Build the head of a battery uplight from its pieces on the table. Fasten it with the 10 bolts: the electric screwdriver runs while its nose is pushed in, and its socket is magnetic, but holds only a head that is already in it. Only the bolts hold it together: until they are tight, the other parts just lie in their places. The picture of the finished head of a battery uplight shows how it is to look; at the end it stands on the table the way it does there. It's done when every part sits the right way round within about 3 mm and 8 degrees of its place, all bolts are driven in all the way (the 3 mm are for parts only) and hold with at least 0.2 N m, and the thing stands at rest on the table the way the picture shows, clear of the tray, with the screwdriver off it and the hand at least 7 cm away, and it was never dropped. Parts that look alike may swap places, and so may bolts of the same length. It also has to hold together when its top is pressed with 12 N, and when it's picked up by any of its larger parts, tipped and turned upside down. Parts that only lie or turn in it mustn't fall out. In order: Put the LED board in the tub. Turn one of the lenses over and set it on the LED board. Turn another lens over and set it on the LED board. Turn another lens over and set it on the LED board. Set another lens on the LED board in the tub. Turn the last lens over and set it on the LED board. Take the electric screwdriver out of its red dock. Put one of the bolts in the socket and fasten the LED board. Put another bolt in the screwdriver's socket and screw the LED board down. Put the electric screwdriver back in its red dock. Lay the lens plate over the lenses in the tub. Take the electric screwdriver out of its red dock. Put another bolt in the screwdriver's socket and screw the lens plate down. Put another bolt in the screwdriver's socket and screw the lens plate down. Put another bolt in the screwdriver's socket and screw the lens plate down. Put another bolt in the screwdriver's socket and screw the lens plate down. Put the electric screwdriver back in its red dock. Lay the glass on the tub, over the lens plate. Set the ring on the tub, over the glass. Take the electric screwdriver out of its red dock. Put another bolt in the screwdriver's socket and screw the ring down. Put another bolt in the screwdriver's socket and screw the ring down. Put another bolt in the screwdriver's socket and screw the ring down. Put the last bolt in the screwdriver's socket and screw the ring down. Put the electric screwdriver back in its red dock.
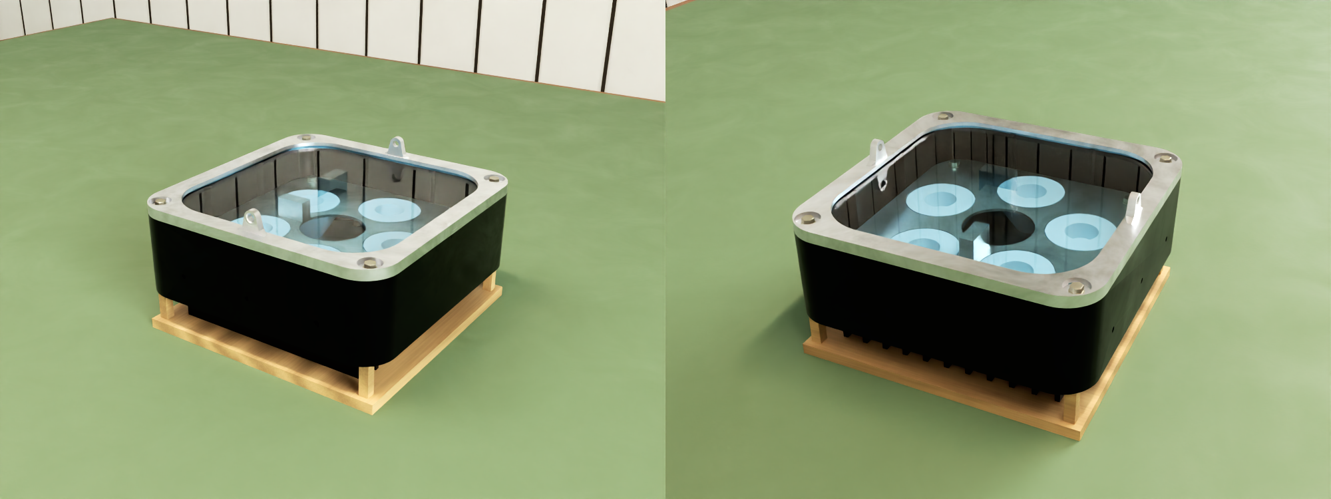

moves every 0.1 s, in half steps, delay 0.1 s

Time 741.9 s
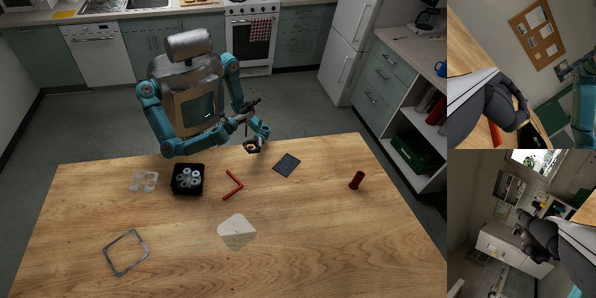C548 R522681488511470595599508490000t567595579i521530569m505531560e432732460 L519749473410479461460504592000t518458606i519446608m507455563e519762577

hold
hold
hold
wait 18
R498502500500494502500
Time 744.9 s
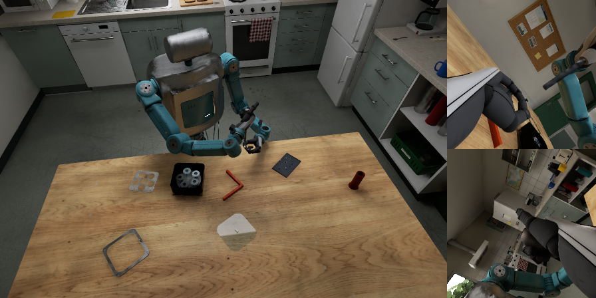C548 R515690486471469591594508533000t566595579i521530569m505531560e441723460 L519749473410479461460503591000t518458606i519446608m507455563e519762577

R498526500e502492499
R500520502
R500510500e497496495
hold
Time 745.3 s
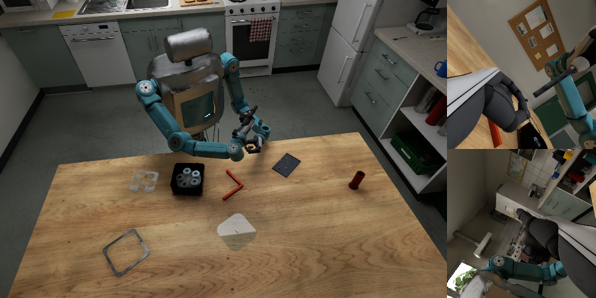C548 R514695486465469588592508539000t566595579i521530569m505531560e443721460 L519749473410479461460504592000t518458606i519446608m507455563e519762577

R500500500
hold
hold
hold
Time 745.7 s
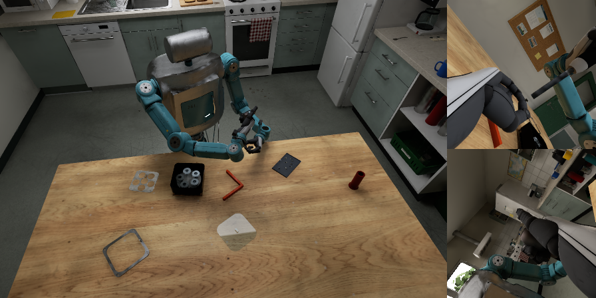C548 R514696486465469589592508539000t566595579i521530569m505531560e442721459 L519749473410479461460503592000t518459606i519447608m507455563e519762577

hold
hold
hold
hold
hold
hold
Lt502486491
hold
hold
hold
hold
hold
hold
Li504517485
hold
hold
hold
hold
Lt502486492
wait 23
L500498500
L500494500501500496500
L500488500500502494500
L499486498500502494500
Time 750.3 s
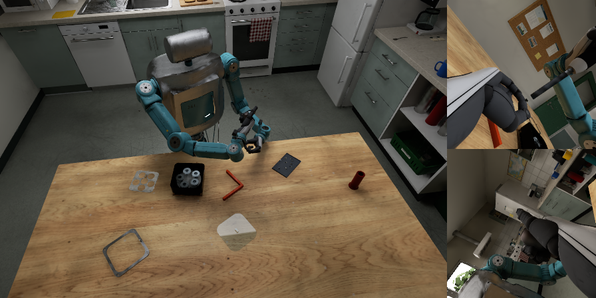C548 R514696486465469589592508539000t566595579i521530569m505531560e442721459 L519748473410480461460504592000t518459606i519447608m507455563e519762577

L499490498
L500494500500500498500
L500496502
hold
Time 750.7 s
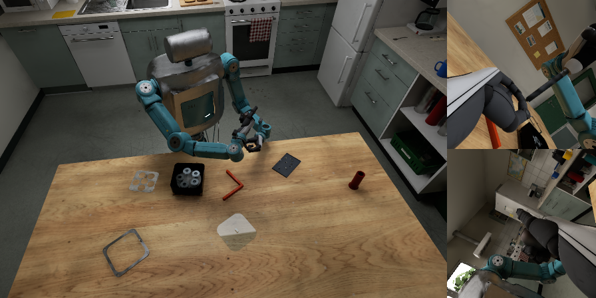C548 R514696486465469589592508539000t566595579i521530569m505531560e442721459 L519746473409482462461505592000t518459606i519447608m507455563e521761577

hold
L498500500
L496500499
L499500498
hold
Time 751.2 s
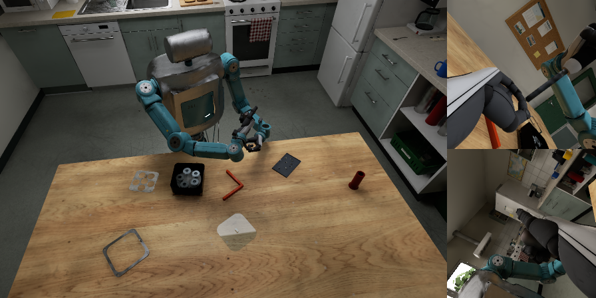C548 R514696486465469589592508539000t566595579i521530569m505531560e442721459 L519746473409483462461505592000t518459606i519447608m507455563e521761577

L502500499
L504500499
L504500501
L501498502
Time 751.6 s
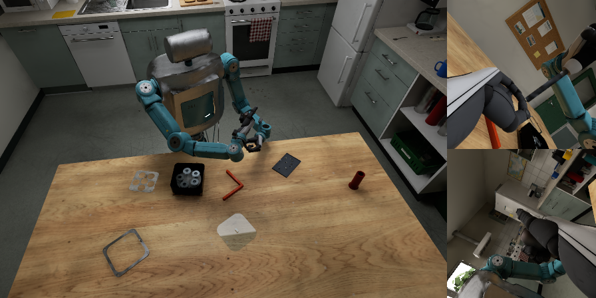C548 R514696486465470589592509539000t566595579i521530569m505531560e442721459 L519746473409482462461505592000t518459606i519447608m507455563e521761577

L499498504
L499500504
L498500501
L498500500
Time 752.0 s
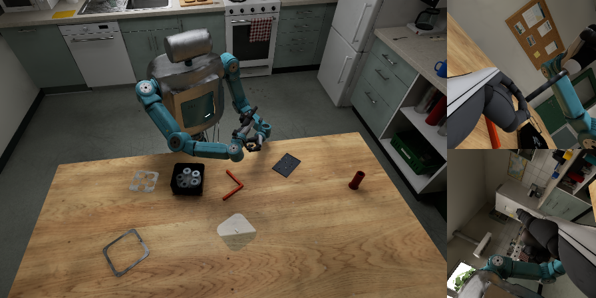C548 R514696486465469589592508539000t566595579i521530569m505531560e442721459 L519746473409483462461505592000t518459606i519447608m507455563e521761578

L499500498
hold
L500500498
hold
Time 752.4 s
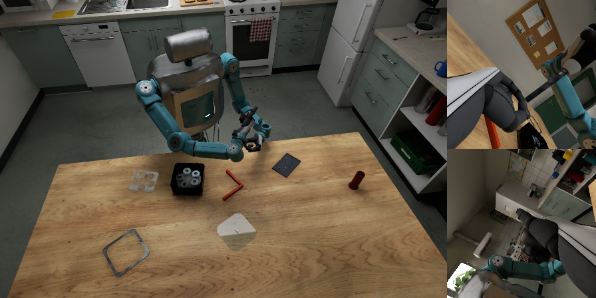C548 R514696486465469589592508539000t566595579i521530569m505531560e442721459 L519746473409483462461505592000t518459606i519447608m507455563e521761577

L502500500
L502498500
hold
L500498500
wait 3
Li504517484
hold
hold
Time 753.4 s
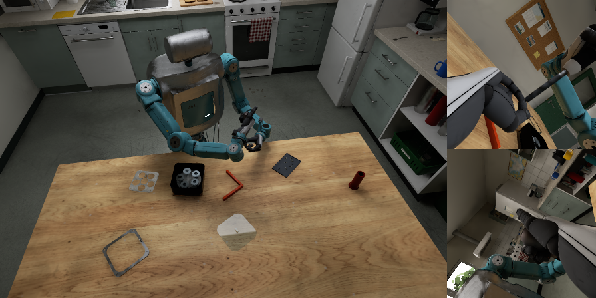C548 R514696486465470589592508539000t566595579i521530569m505531560e443720459 L519745473409483462461505592000t518459606i519447608m507455563e521761577

hold
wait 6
Lt501488494i503515488
Lt500495498i501507495
Lt500501500i500499500
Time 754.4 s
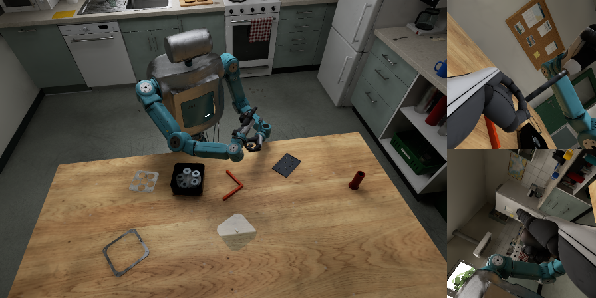C548 R514696486465470589592508539000t566595579i521530569m505531560e442720459 L519745473409482462461505592000t518459606i519447608m507455563e521761577

R500500500
Lt500502500i500498500
Lt500503500i500497500
Lt500505500i499495500m500500501
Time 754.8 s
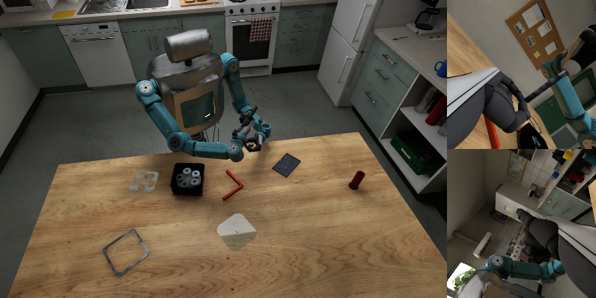C548 R514696486465470589592508539000t566595579i521530569m505531560e442721459 L519745473409482462461505592000t518460606i519445608m507455563e521761577

Lt500508501i499494500m500501505
Lt500505500i499496500m500502507
Lm500501507
Li500499500m499500506
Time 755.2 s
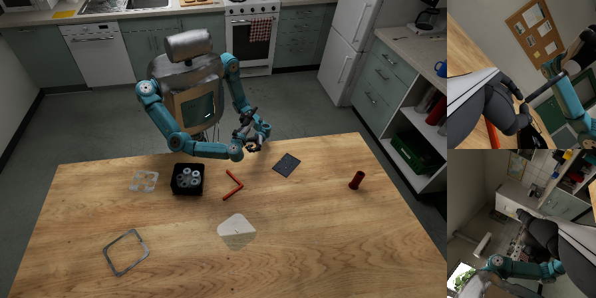C548 R514696486465469589592508539000t566595579i521530569m505531560e442721459 L519745473409482462461505592004t518467607i518439608m507457568e521761577

Lt500501500m500500502
Lm500500502
hold
Lm500499502
L500504500
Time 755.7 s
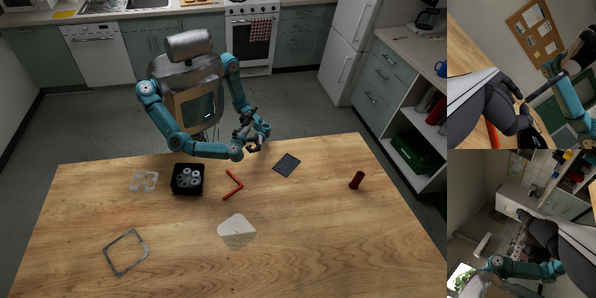C548 R514696486465469589592508539000t566595579i521530569m505531560e442721459 L519745473409483462461505592005t518468607i518438608m507457573e521761577

L500508500
L500512500
L500516500
L500514500
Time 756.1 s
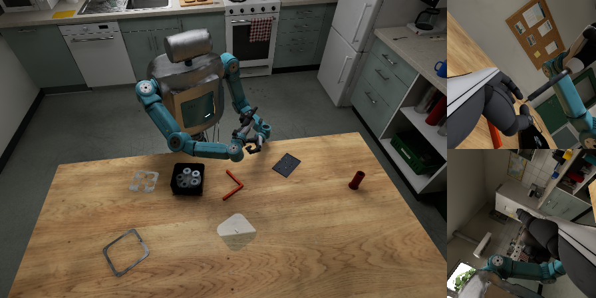C548 R514696486465469589592508539000t566595579i521530569m505531560e442721459 L519747473409482462461505592006t518468607i518438608m507456574e521761577

L500510500
hold
hold
hold
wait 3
